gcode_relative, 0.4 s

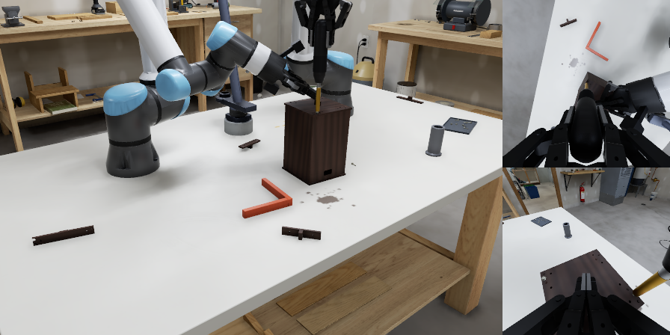R 391 -44 229, 50 69 -52, 81 -58 0, 0. L 455 -87 384, 1 0 -100, -94 -34 -1, 33. Camera 1212 -871 544, -72 55 -42, 61 79 0

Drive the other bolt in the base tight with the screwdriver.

T2 G91 G1 X0.0 Y-0.1 Z-5.5 A0.0 B0.0 C0.0 S23.9
